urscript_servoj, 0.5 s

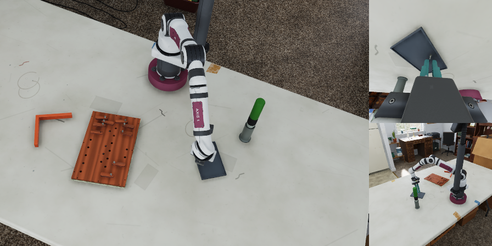R joints -33 62 68 -141 -86 -130, 327 282 29, -42 -1 -91, 2 -100 0, 8. Camera 1062 356 1255, -56 -13 -82, -37 92 11
servoj([-0.5835, 1.0811, 1.1808, -2.4666, -1.4965, -2.2606])
rq_move(229)

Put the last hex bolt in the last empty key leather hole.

servoj([-0.5844, 1.1120, 1.1627, -2.4715, -1.4801, -2.2692])
rq_move(226)
